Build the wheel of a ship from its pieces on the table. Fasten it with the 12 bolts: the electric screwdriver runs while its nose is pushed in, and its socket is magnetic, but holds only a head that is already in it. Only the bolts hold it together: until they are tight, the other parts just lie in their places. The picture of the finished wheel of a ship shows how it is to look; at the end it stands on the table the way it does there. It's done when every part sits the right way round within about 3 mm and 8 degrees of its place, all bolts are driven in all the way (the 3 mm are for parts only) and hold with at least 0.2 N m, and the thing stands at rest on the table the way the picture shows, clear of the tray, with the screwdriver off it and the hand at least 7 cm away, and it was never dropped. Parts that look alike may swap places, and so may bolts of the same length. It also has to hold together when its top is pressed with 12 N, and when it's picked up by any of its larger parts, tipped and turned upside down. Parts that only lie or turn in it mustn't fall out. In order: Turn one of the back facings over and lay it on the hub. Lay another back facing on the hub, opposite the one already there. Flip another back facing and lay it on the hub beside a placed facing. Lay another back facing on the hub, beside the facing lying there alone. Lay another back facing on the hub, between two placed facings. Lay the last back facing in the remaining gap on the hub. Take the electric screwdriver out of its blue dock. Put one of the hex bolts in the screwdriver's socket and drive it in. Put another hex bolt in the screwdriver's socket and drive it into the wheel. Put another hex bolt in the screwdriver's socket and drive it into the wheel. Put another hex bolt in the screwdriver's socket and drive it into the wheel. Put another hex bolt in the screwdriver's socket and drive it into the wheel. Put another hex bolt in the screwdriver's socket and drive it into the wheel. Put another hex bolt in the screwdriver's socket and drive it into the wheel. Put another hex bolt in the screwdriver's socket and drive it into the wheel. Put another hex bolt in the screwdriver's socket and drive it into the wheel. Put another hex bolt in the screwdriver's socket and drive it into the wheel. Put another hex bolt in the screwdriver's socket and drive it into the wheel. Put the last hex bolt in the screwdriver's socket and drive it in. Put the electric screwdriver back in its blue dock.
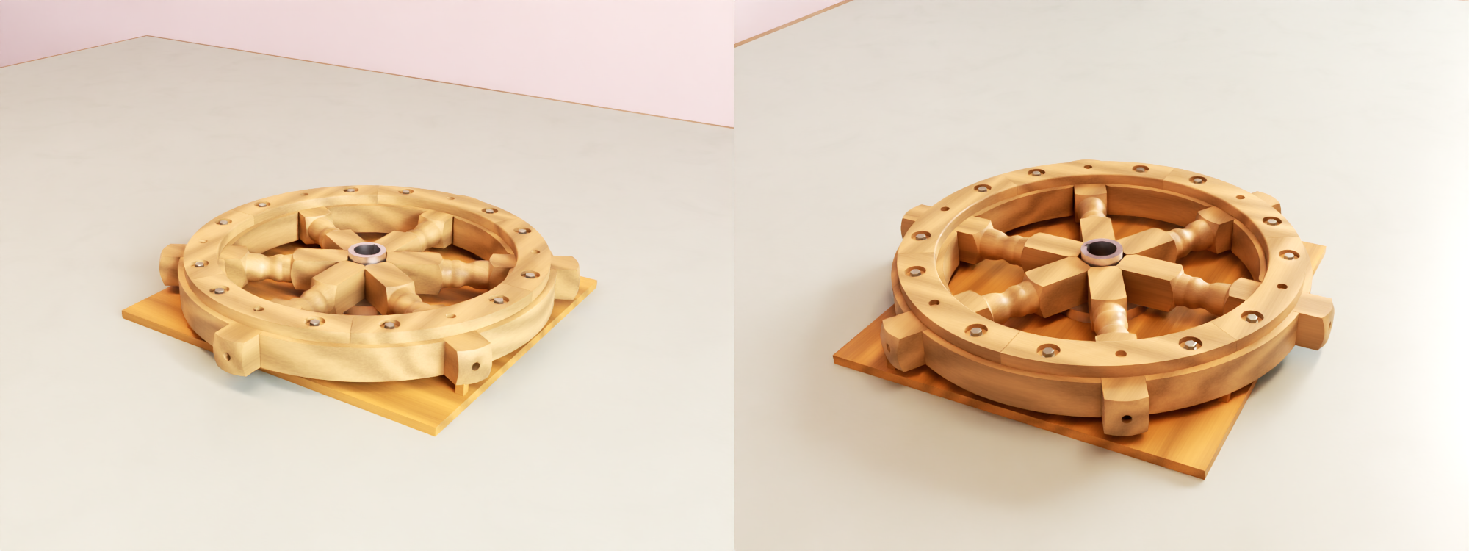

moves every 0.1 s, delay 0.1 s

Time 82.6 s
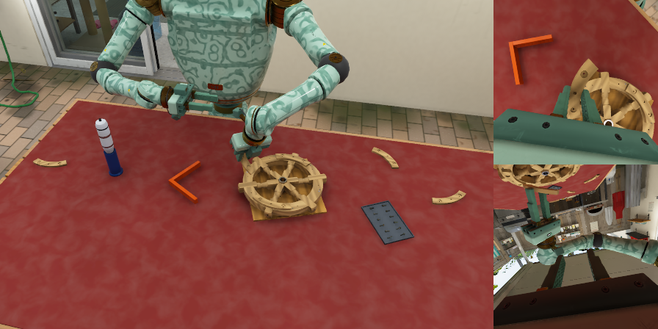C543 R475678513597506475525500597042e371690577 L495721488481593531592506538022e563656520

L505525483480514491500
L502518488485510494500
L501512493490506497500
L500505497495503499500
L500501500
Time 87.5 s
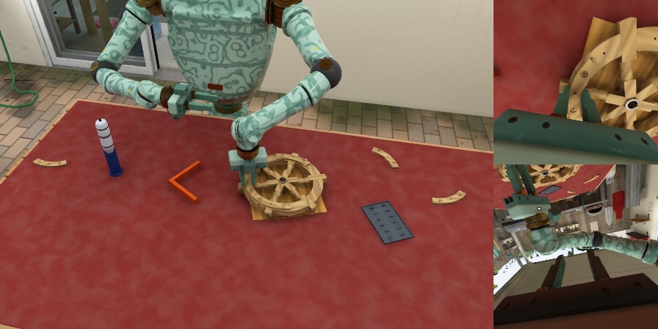C543 R475678513597506475525500597042e371690577 L498738480500600500598500517022e559659519

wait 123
L501501501
L500500501
L501500501501500500514
L501500501500500500508
hold
hold
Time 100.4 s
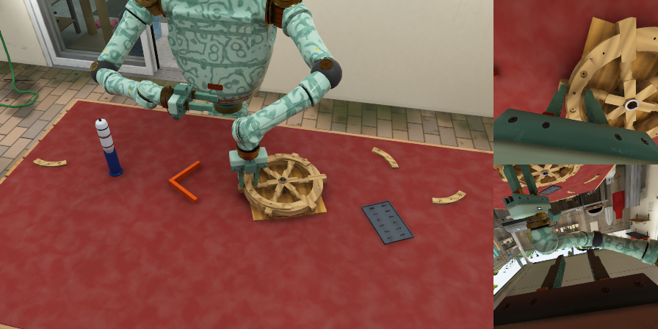C543 R475678513597506475525500597042e371690577 L498738480500600500598500517031e559659519

L500499500
hold
L500497500500500500470
L500495501
L502492502500498500520
L507489503500494500500
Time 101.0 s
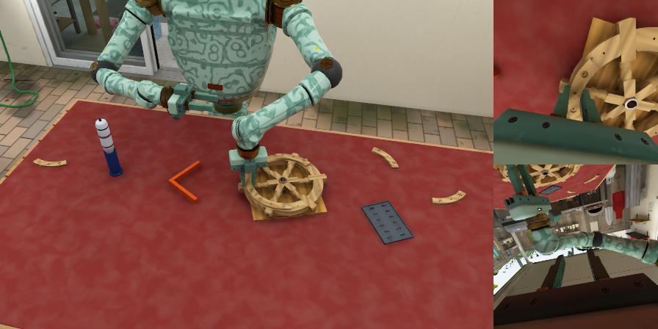C543 R475678513597506475525500597042e371690577 L498737480501600500598500517022e559659519

L514486505500488500500
L523484509500481500500
L532484512501474500500
L540486514501468500500
L544488516500465500500
